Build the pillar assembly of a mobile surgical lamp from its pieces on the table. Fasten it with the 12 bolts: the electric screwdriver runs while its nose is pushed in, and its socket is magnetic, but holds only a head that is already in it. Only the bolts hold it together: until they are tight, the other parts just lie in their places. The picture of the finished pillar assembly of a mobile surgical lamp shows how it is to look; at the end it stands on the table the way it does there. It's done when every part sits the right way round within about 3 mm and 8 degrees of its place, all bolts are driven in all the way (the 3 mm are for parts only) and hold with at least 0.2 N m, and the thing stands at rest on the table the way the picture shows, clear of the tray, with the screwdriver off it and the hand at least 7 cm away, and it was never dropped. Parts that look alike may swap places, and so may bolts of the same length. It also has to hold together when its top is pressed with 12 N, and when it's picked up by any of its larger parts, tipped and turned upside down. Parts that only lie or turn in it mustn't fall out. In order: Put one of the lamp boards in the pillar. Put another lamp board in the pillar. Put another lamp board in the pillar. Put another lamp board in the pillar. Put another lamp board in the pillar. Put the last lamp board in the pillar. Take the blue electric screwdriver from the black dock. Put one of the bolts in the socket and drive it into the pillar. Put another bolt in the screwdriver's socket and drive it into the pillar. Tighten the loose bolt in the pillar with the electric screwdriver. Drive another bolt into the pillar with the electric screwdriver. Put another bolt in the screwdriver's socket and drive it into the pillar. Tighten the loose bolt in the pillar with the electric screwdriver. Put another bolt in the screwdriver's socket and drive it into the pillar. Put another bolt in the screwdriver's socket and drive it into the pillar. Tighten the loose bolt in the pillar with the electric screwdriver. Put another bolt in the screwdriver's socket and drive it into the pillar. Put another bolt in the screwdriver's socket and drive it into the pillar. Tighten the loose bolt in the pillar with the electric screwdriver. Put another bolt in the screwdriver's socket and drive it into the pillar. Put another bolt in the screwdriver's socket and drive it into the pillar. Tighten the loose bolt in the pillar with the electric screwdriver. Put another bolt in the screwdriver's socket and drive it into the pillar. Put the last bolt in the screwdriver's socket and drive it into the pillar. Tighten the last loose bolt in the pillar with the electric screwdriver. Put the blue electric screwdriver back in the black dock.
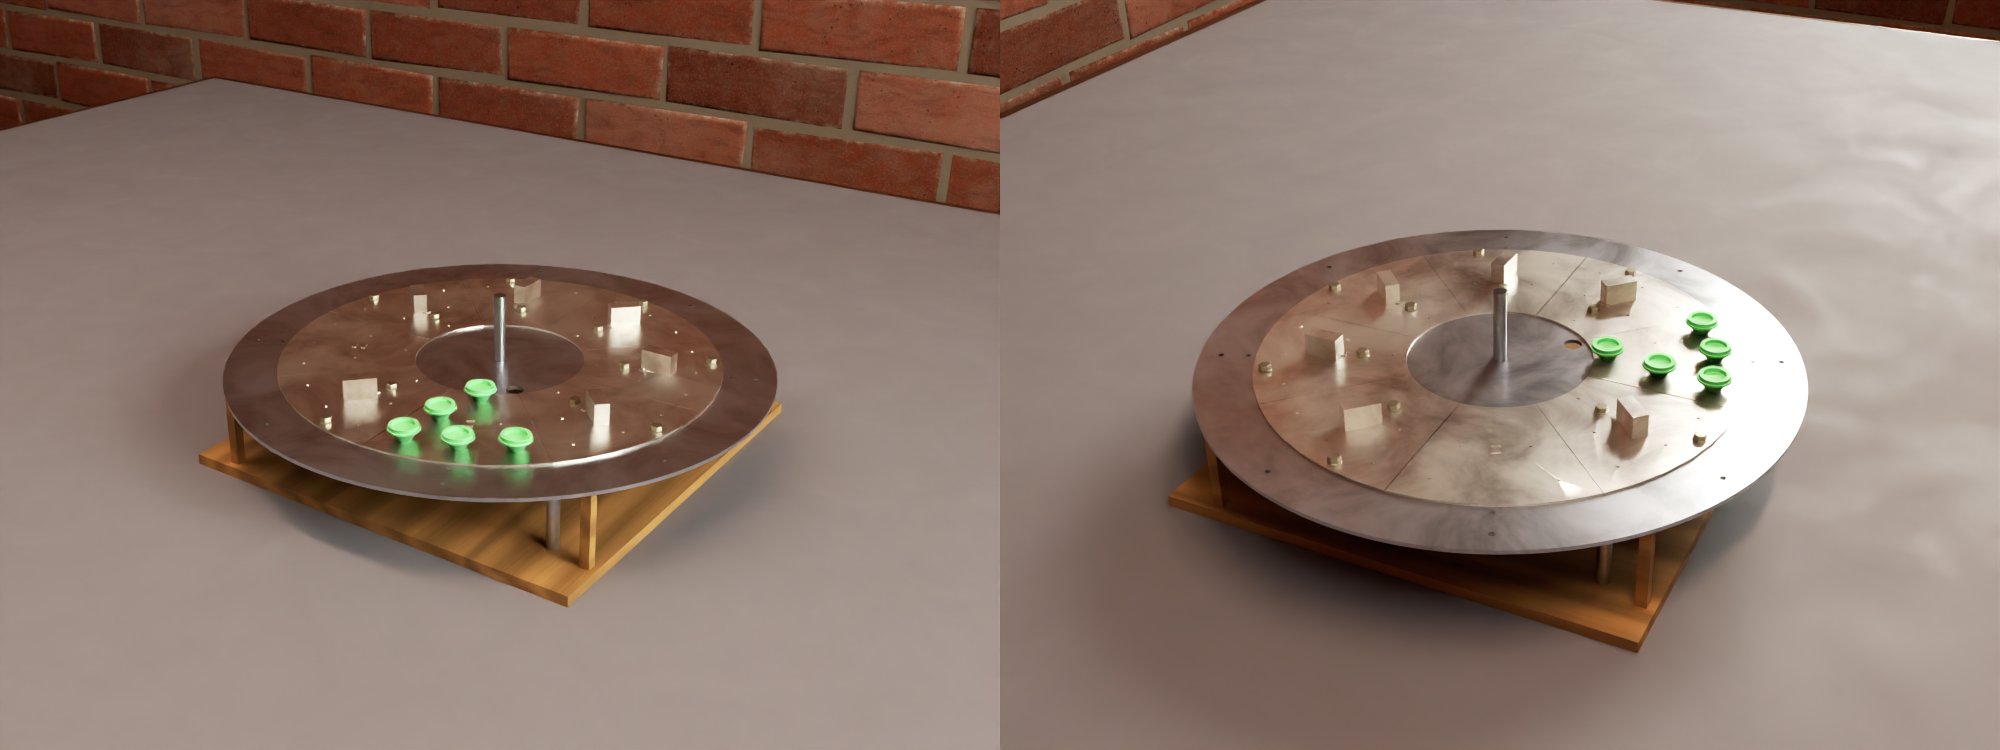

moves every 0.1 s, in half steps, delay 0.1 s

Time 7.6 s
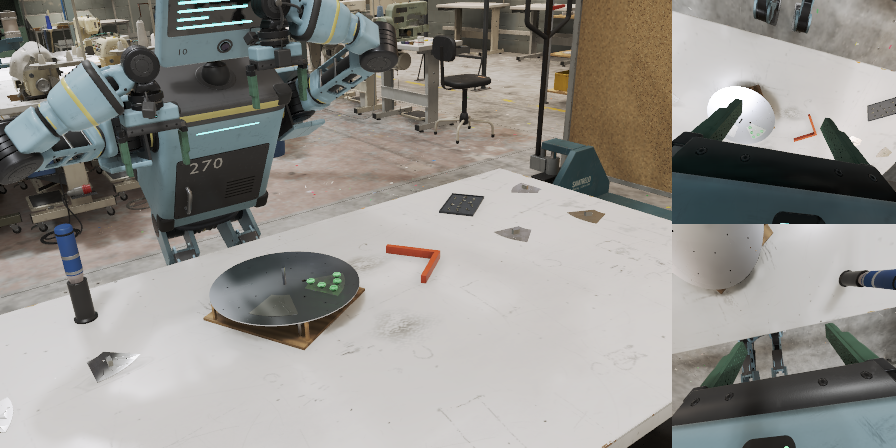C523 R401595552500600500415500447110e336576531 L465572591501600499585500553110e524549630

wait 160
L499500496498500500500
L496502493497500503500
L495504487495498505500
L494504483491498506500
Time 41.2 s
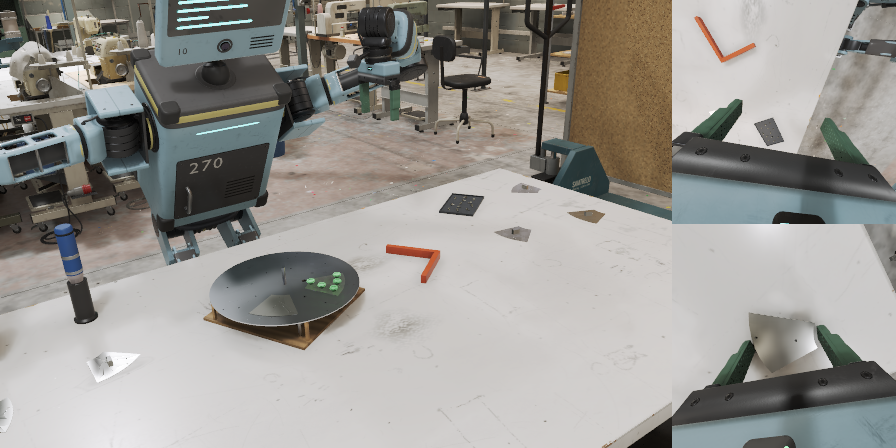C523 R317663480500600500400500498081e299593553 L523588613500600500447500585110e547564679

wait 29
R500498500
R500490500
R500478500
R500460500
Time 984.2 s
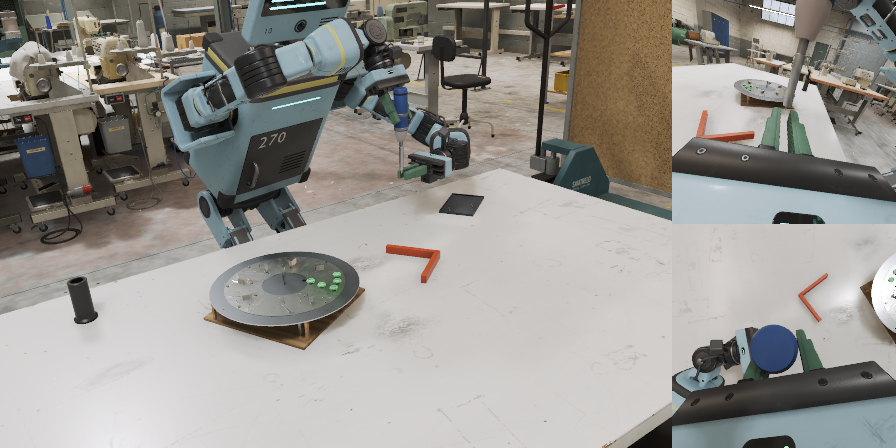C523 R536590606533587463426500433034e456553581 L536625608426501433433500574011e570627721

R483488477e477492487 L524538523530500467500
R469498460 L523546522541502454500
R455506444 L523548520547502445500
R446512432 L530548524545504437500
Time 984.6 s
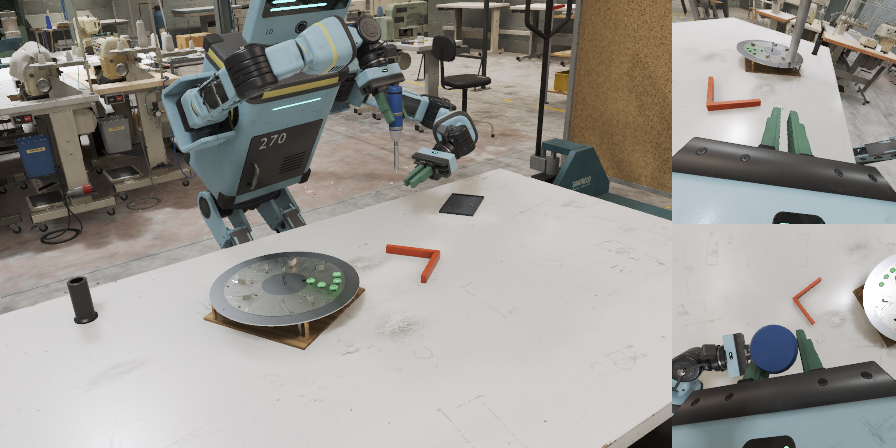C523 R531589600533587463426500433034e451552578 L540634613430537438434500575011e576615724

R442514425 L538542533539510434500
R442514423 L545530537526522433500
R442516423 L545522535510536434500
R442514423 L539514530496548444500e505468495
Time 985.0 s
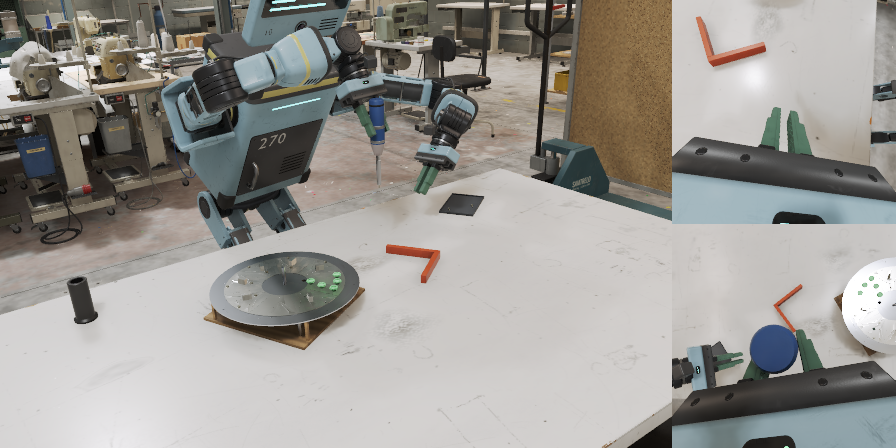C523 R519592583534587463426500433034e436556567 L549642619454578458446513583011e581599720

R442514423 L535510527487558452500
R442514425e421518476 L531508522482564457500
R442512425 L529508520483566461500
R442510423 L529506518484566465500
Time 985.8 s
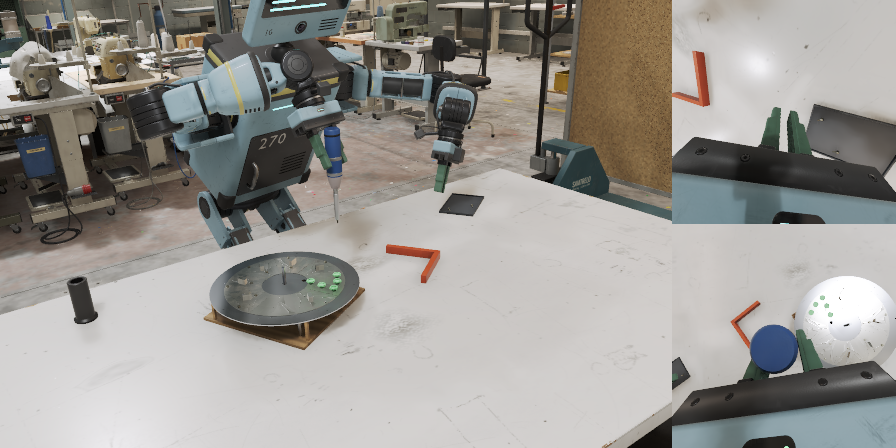C523 R493599549534587463426500433034e402567558 L563646629477593470551538577012e582594722

R445514426 L531504520491570467496
R453518437 L531512520493570469500
R465528452 L527520519496566470500
R475536471 L519534514497552478500
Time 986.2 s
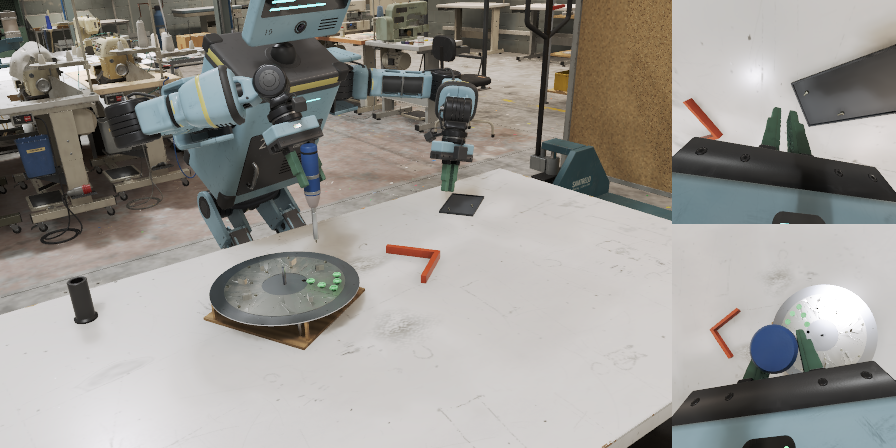C523 R482603534533587463426500433034e390571559 L570648633486596474590524538010e582592724

R484544485 L512542510499534486500
R495542495 L508544507500516492500
R498536500 L501538504
R500524502 L498526502
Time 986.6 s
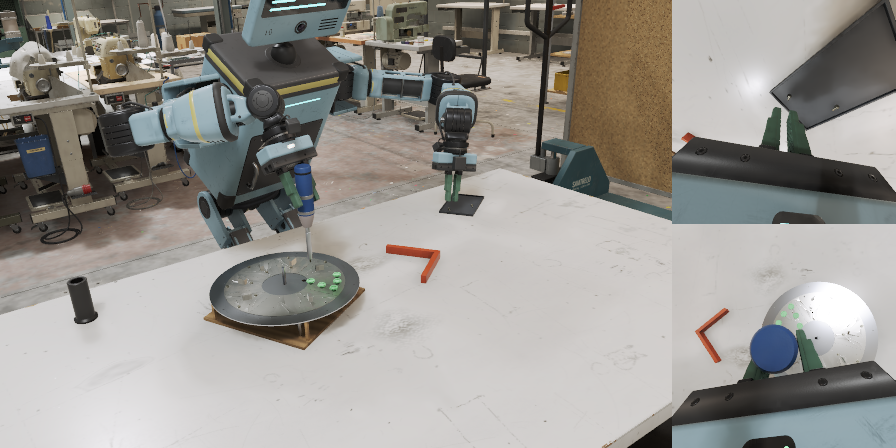C523 R480612531533587463426500433034e385576559 L572656635489597476597515517010e582595725

R500512502 L500514500500500500500
R500502502 L500506500
L500502500
hold
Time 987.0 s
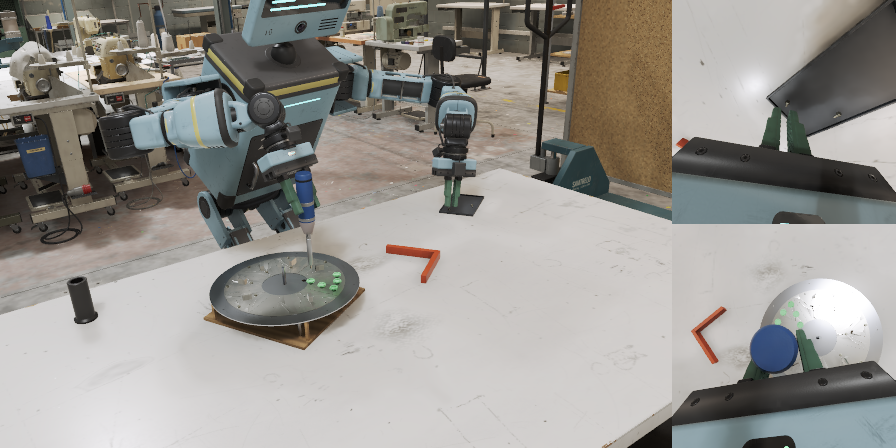C523 R480615531533587463426500433034e385577559 L572659635489597477597515517010e581597725

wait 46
R500500500 L500500502500502500500
R500504500 L497504505500506500500
R502510500 L498506509500508500500
R502510500 L497508507500508500500
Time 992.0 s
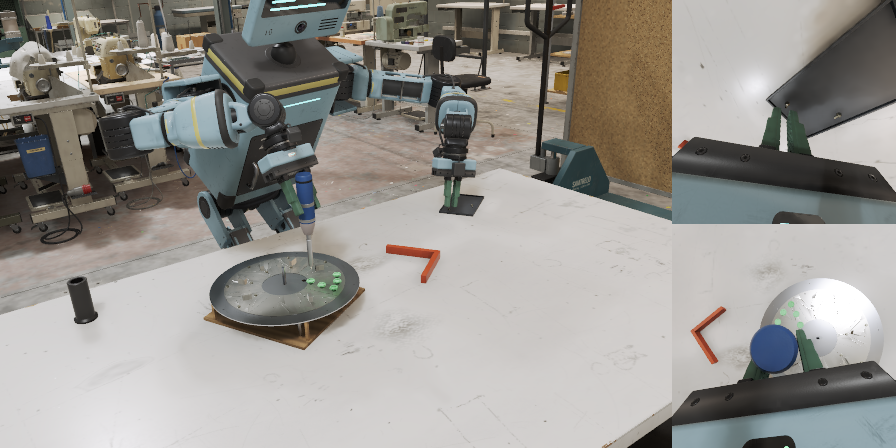C523 R480616531533587463426500433034e385577559 L571660636489597477598515514010e581597725

R500508500 L498510502
R498506500 L500510500
R498506500 L500508500
hold
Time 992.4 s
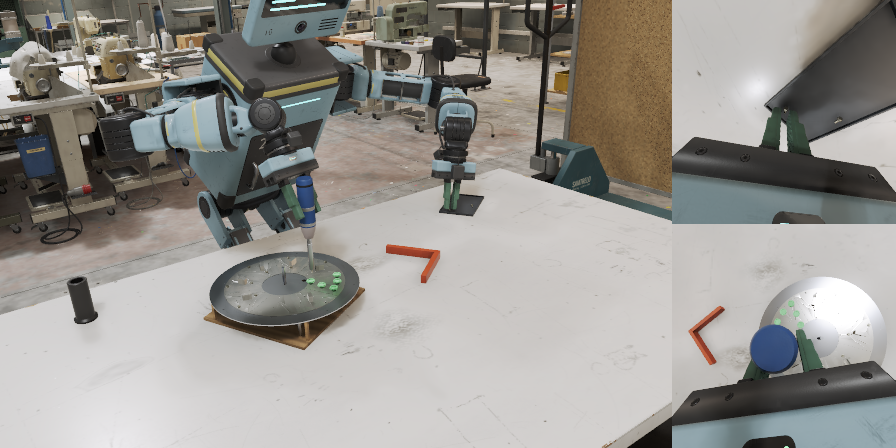C523 R480618531534586463426500433034e385578559 L571662636488597477598515512010e581598725

hold
hold
R500504500
hold
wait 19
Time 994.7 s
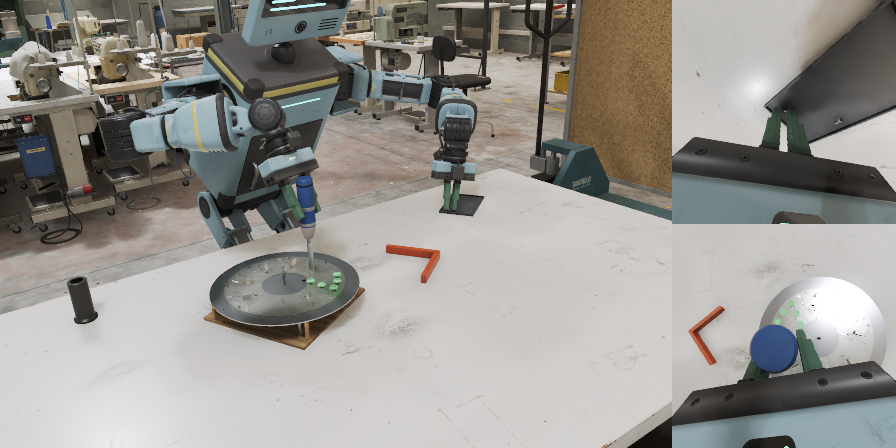C523 R480618531534586463426500433034e385578559 L571662636488597477598515512010e581598725

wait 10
L500502500500500500497
R500502500 L500502500500500500504
R500498500 L500500500500500500507
hold
R502496502
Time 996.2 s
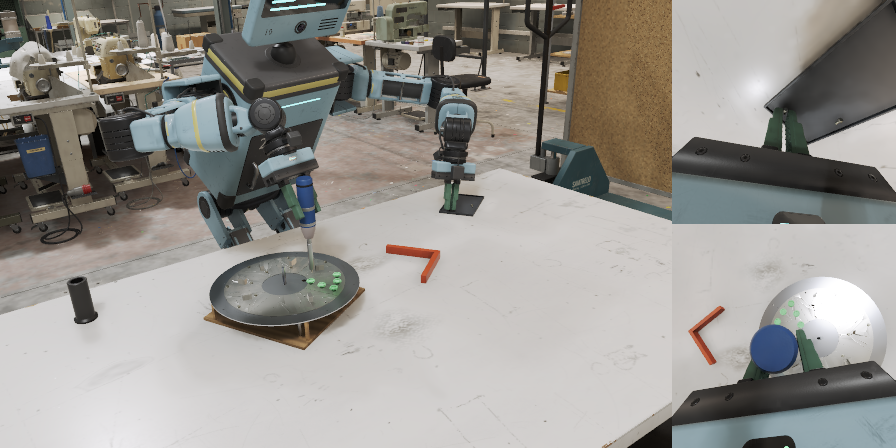C523 R480618531533587463426500433034e385578559 L571662636488597477598515512007e581598725

hold
R500496502
R497498503
R496498501
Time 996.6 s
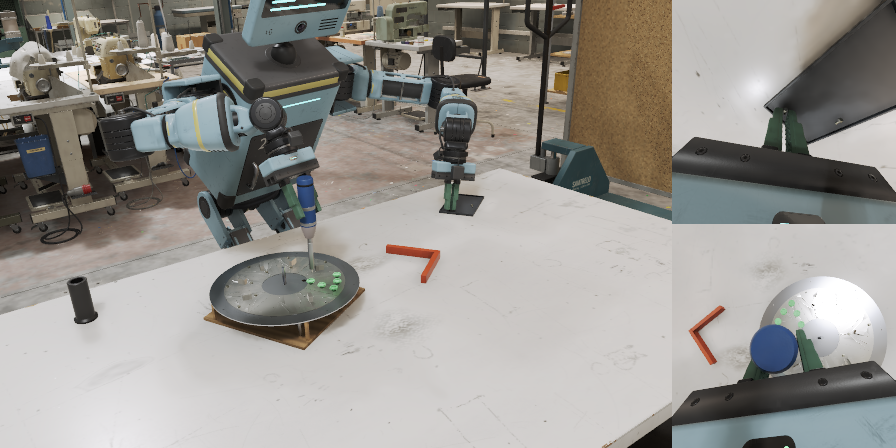C523 R480618531533587463426500433034e385578559 L571662636488597477598515512007e581598725

R498498498
R499498496
hold
R502498498
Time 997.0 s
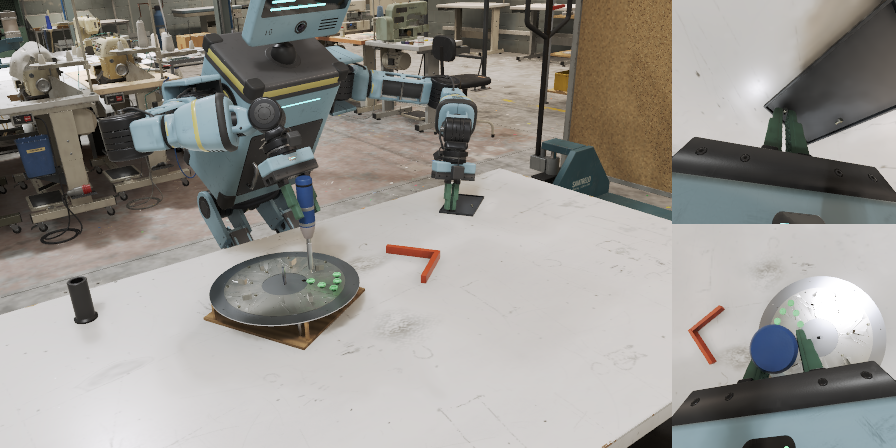C523 R480618531533587463426500433034e385578559 L571662636488597477598515512007e581598725

hold
R504498499
R504498501e504492499
R503498503
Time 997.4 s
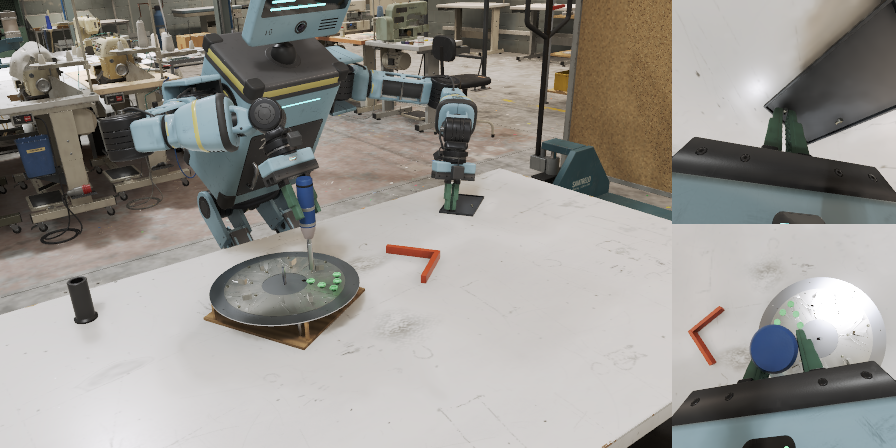C523 R480618530533587463426500433034e385578559 L571662636488597477598515512007e581598725

R501498506
hold
R497498505
hold
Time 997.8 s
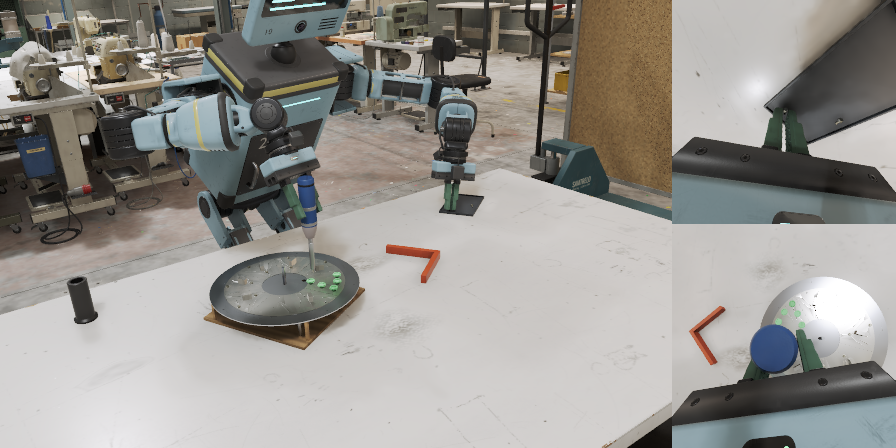C523 R481618531533587463426500433034e386577559 L571662636488597477598515512007e581598725

R496500501
R496500499
R495500497
R497500497
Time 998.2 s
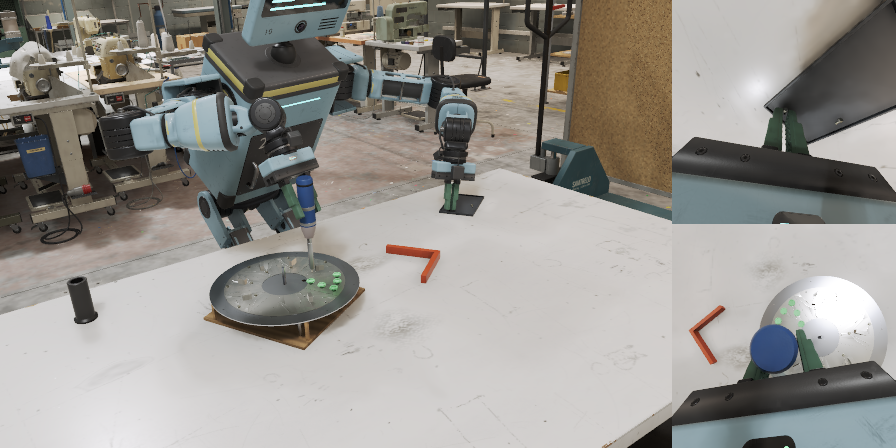C523 R480618531534587463426500433034e385577559 L571662636488597477598515512007e581598725

R501500496
hold
R504500499
R504500499
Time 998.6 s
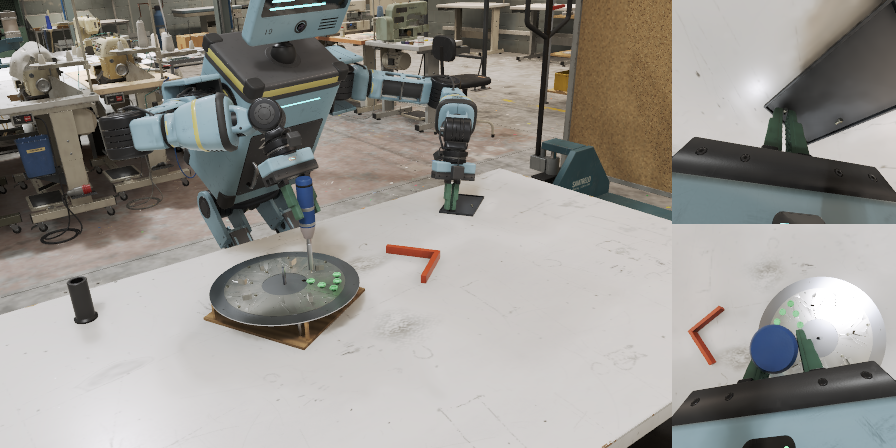C523 R480618531533587463426500433034e385577559 L571662636488597477598515512007e581598725

R504500501
hold
R501500504
R499500504
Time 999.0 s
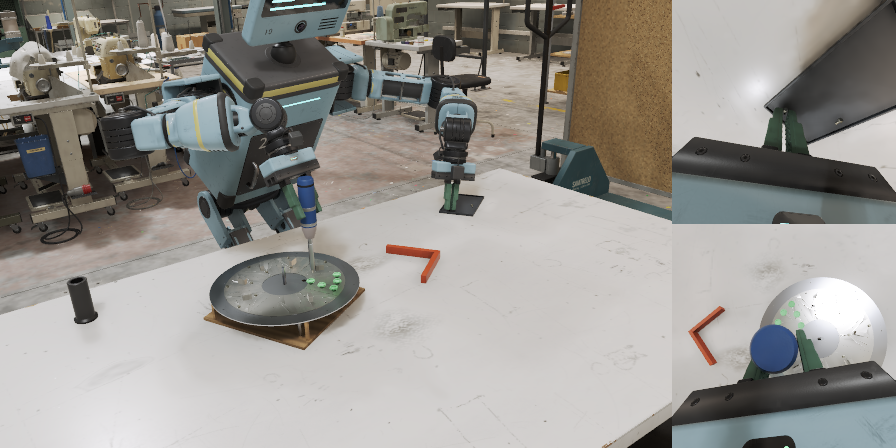C523 R480618531533587463426500433034e386577559 L571662636488597477598515512007e581598725

hold
R496500499
hold
hold
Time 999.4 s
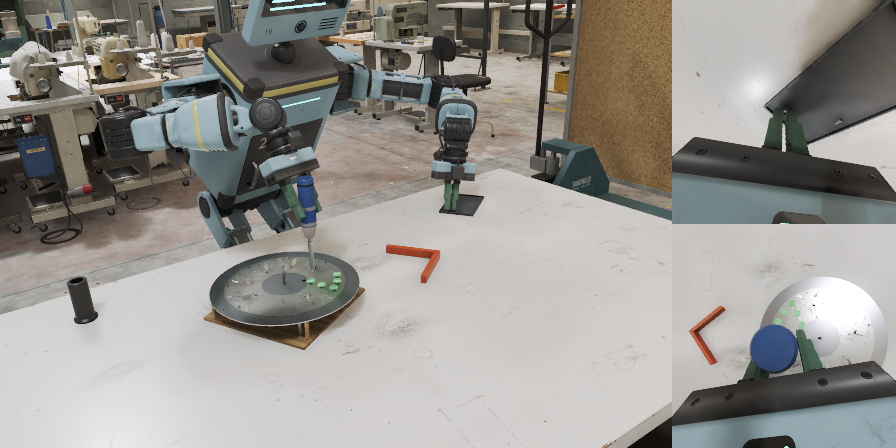C523 R480618531534587463426500433034e385577559 L571662636488597477598515512007e581598725

R500498500
hold
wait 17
R500498500 L500496502
R502500500 L500490502
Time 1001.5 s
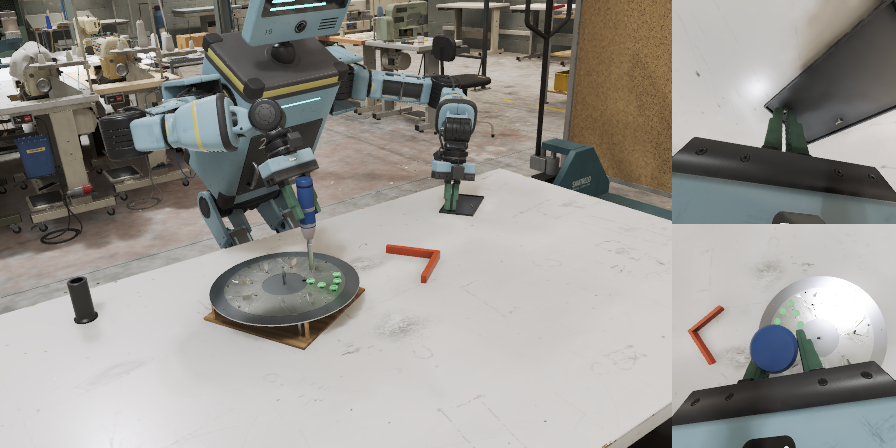C523 R480618531533587463426500433034e385577559 L571662636488597477598515512007e581598725

R502502500 L506490507
R500504498 L510492516
R500502500 L510498516
R502500502 L506504511
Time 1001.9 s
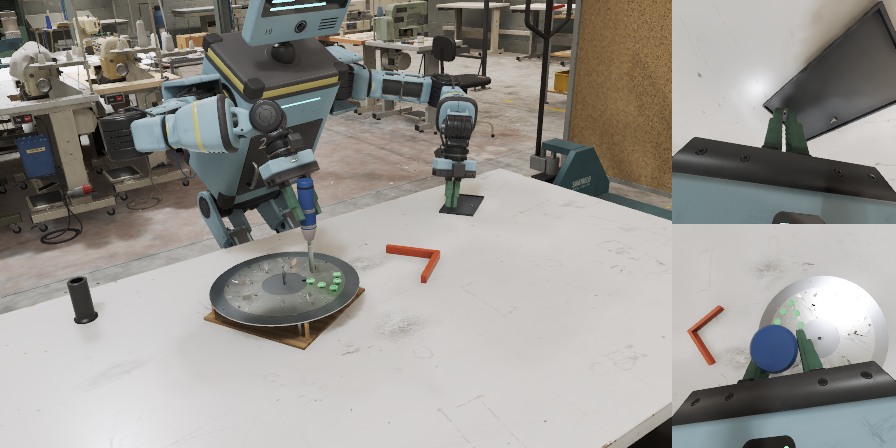C523 R480619531533587463426500433034e385578559 L572660638488597477598515512007e581597727

L503510505
R500500502 L502510502500500500514
R498500500 L500506500500500500507
R496500501 L500502500
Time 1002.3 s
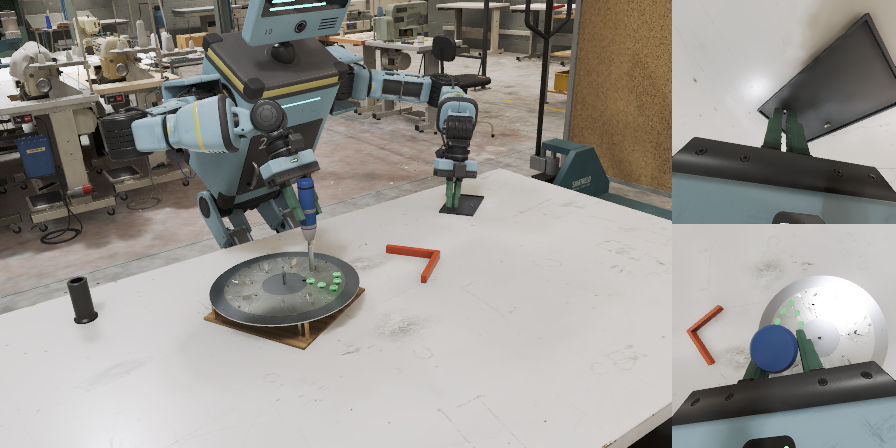C523 R480619531533587463426499433034e386578559 L573662640488597477598515512015e581597729

R498500498
R497500497
R499500496
R502500498
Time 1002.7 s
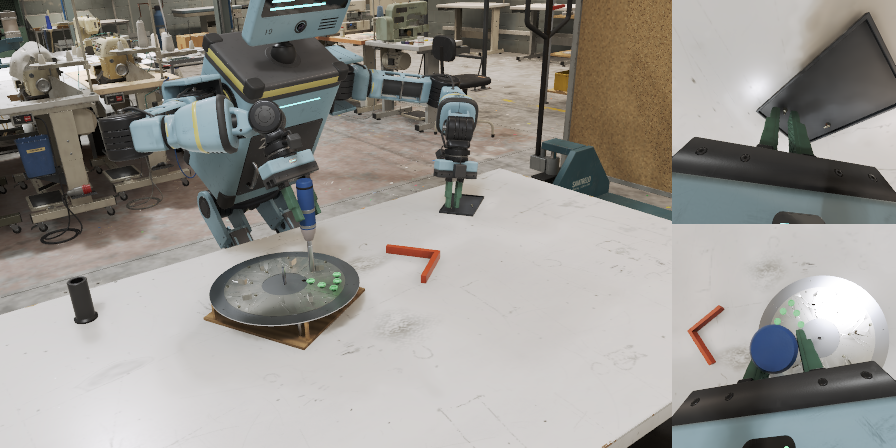C523 R480619531534587463426500433034e385578559 L573662640488597477598515512014e581597729

R502500500
R500500502
hold
hold
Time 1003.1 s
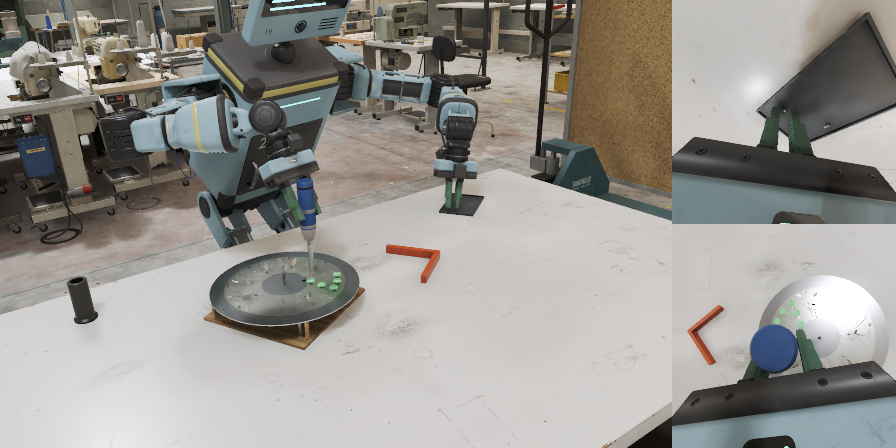C523 R480619531533587463426500433034e385578559 L573662640488597477598515512014e581597729

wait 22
L500498500
R500504500 L500490500
R500506500 L500482500502500500503
R500508500 L499476496509498496500
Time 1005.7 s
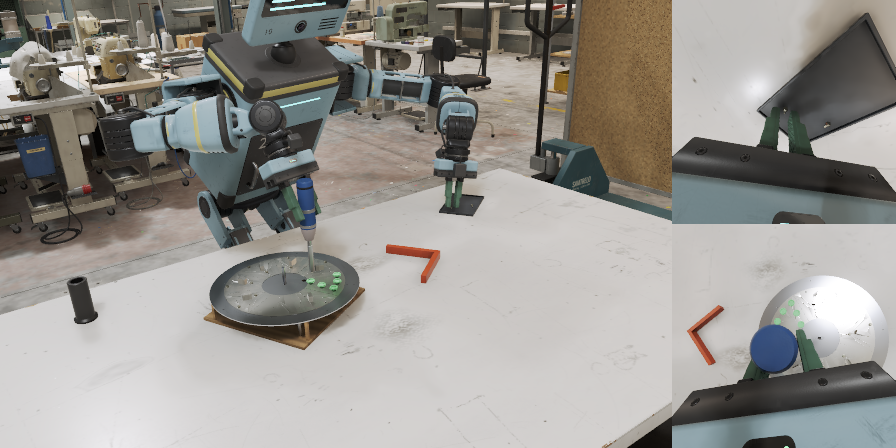C523 R480619531533587463426500433034e385578559 L573661640488597477598515512014e581597729

R502510498 L501476494518498490494
L502486491528498486500e503478440
L502500489530498485493
L503512493522500489500
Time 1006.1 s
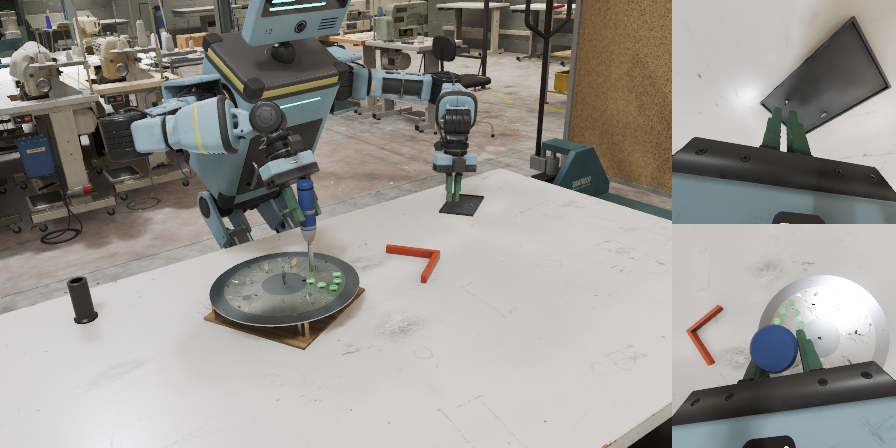C523 R480620531533587463426500433034e385578559 L574657639495599489599507514009e582594721

L502518498511500494500
R500508500 L500518500
L500512500
hold
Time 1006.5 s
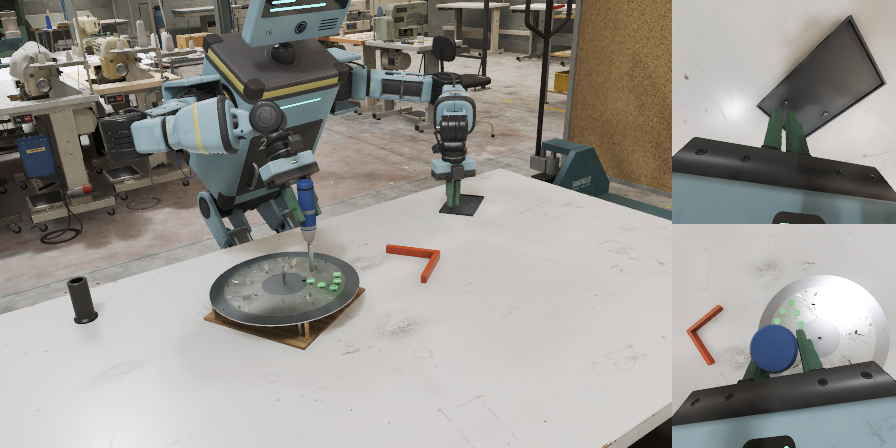C523 R480620531533587463426500433034e385579559 L574660638500600500599500515007e581594714

hold
hold
hold
R500508500
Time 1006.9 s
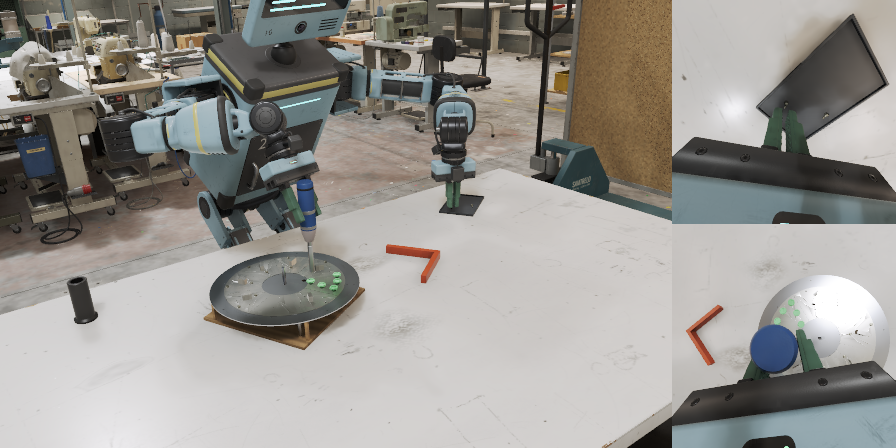C523 R480620531533587463426500433034e385579559 L574660638500600499599500515007e581594714

hold
hold
R500508498
hold
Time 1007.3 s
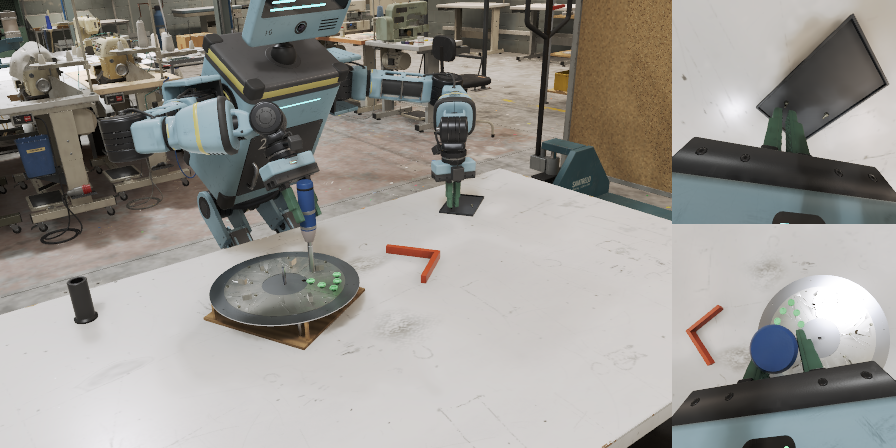C523 R480620531533586462426500433034e385579559 L574660638500600499599500515007e581594714

R500508498
hold
hold
hold
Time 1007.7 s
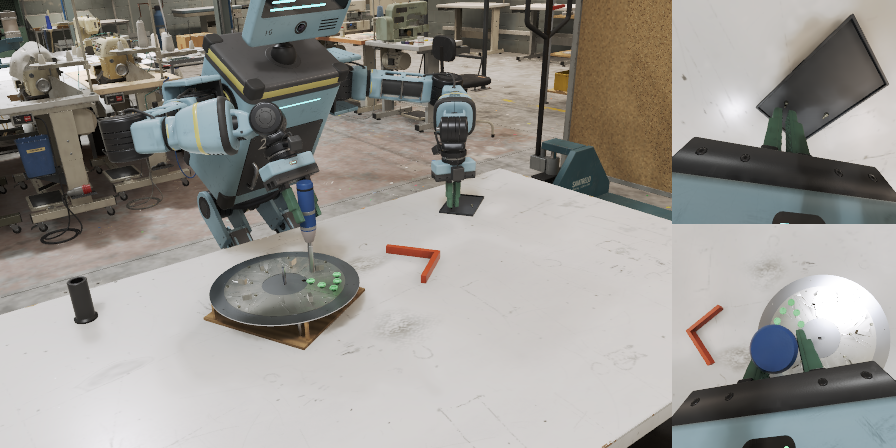C523 R480620531534586463426500433034e385579559 L574660638500600499599500515007e581594714

R500508500
hold
R500508498
hold
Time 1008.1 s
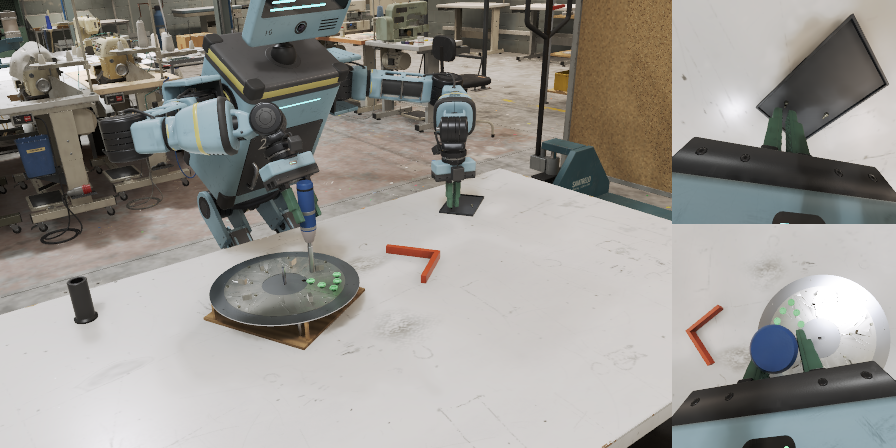C523 R480620531534586463426500433034e385579559 L574660638500600499599500515007e581594714

R500508498
hold
hold
R500510498
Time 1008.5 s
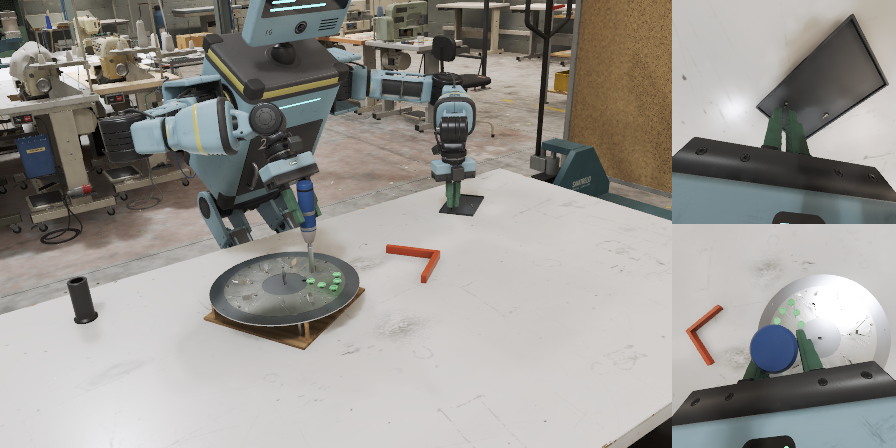C523 R480620531534587463426500433034e385579559 L574660638500600499599500515007e581594714

R500508498
R498504498
R498500498
R498500500
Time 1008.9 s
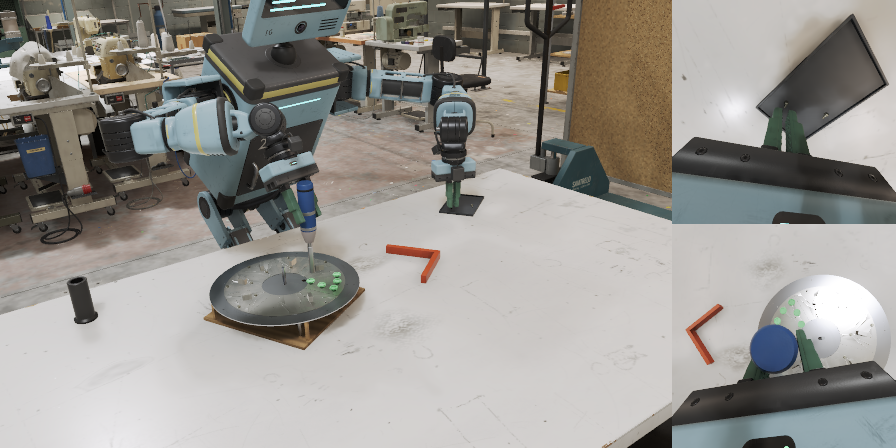C523 R480620531534586463426500432034e385579559 L574660638500600499599500515007e581594714

R500498500
hold
hold
hold
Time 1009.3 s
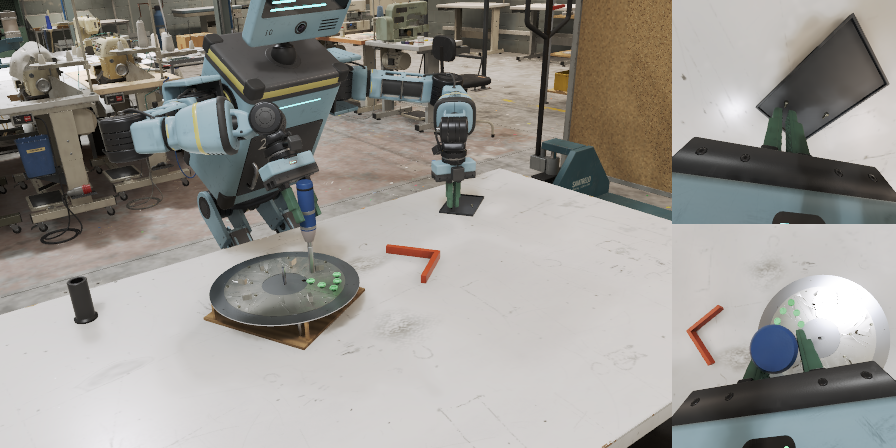C523 R480620531534587463426500433034e385579559 L574660638500600499599500515007e581594714

hold
hold
hold
hold
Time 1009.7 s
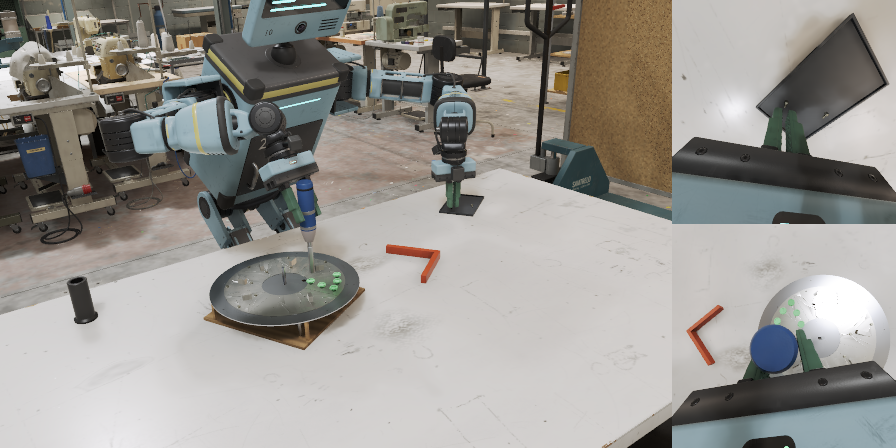C523 R480620531534587463426500433034e385579559 L574660638500600499599500515007e581594714

hold
hold
hold
hold
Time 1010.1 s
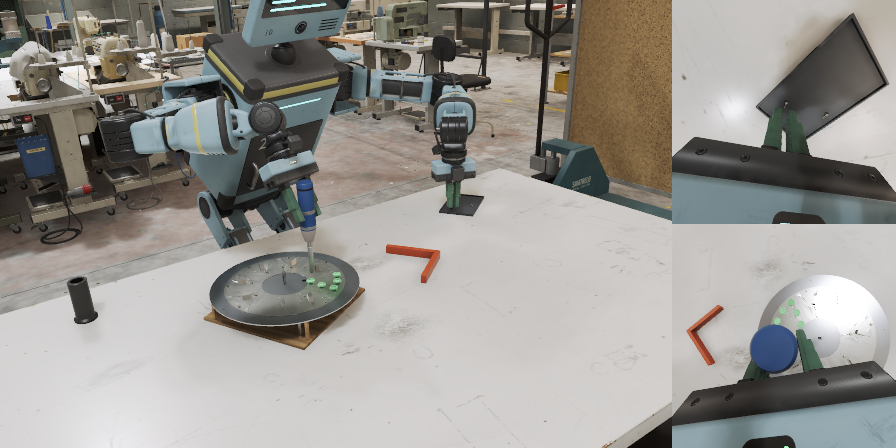C523 R480620531534587463426500433034e385579559 L574660638500600499599500515007e581594714

hold
hold
hold
hold
